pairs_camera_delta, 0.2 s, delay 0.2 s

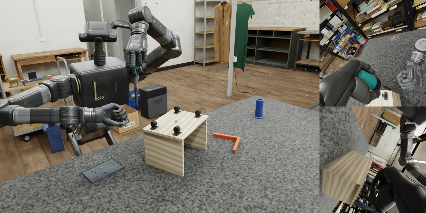R -126 66 985, 93 30 -22, 33 -38 86, 0, tips 18 40 106, 20 53 107, 6 44 71, -10 41 62, -21 39 57. L -96 -128 928, 4 93 36, 13 -36 92, 29, tips 15 -23 125, 24 -67 125, 6 -67 125, -10 -43 56, -22 -42 51. Base. Camera 600, -4 -93 -35

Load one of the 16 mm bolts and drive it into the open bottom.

R: position x=+6 y=+57 z=-5 rotation rx=+18.3 ry=-1.7 rz=+16.2 grip=+1 thumb thumb_x=-1 thumb_y=-5 thumb_z=+1 index index_x=-1 index_y=+6 index_z=+1 middle middle_x=+0 middle_y=+0 middle_z=+3 ring ring_x=+0 ring_y=+0 ring_z=+2 little little_x=+0 little_y=+0 little_z=+3 | L: position x=+80 y=-23 z=+35 rotation rx=+0.1 ry=-2.0 rz=-0.8 grip=-15 thumb thumb_x=+4 thumb_y=-28 thumb_z=-8 index index_x=-2 index_y=+15 index_z=-5 middle middle_x=+0 middle_y=+12 middle_z=-4 ring ring_x=+0 ring_y=+0 ring_z=+0 little little_x=+1 little_y=+1 little_z=+0 | base forward=+0 left=+0 turn_left=+0.0
